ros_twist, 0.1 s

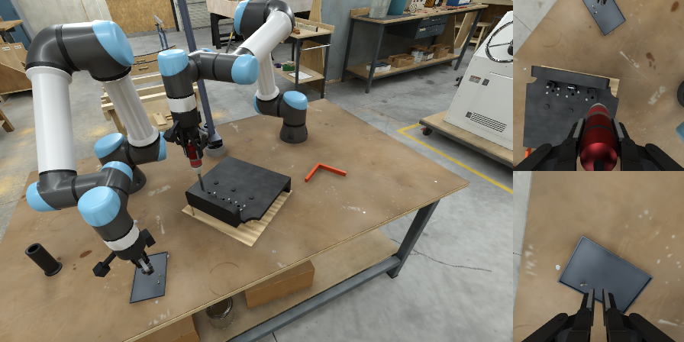R 568 -372 66, -4 5 -100, -95 -32 2, 11. L 361 -145 268, 3 -2 -100, -72 -69 0, 37. Camera 1076 -218 724, -72 29 -63, 41 91 -5

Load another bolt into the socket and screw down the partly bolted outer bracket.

right_twist: {linear: {x: 0.002, y: 0.011, z: -0.005}, angular: {x: -0.08, y: 0.00, z: -0.74}}
right_gripper: {position: 0.011}
left_twist: {linear: {x: 0.000, y: -0.001, z: -0.004}, angular: {x: 0.00, y: 0.00, z: 0.00}}
left_gripper: {position: 0.027}
